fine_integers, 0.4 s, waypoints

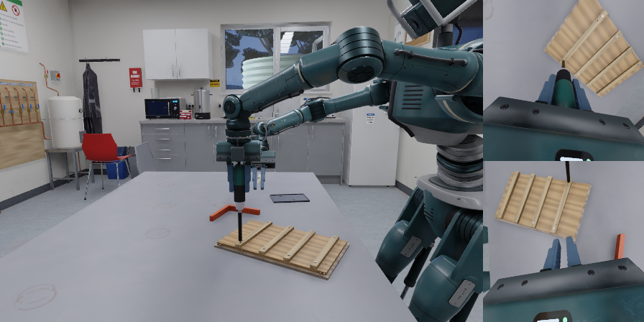R 543 -59 125, 1 61 -80, 100 -1 0, 13. L 591 156 180, 0 -1 -100, -100 1 0, 30. Base. Camera 529 948 404, 7 -98 -19, -100 -7 -1
54349,-5934,12503,-18593,-18389,-6269,1254,59066,15582,18025,22033,-22267,68,3027,0,0,0

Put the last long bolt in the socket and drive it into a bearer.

54404,-5926,12469,-18469,-18524,-6364,1254,59001,15568,17465,22005,-22268,131,0,-39,66,-3
